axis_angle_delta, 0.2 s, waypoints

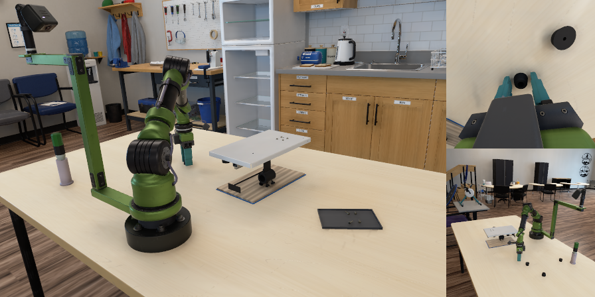R 402 311 774, 0 0 -100, 50 87 0, 42. Camera -481 -666 1258, 71 63 -32, 65 -76 -6

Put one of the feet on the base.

position: 0.0 0.0 0.0; gripper: 3.8
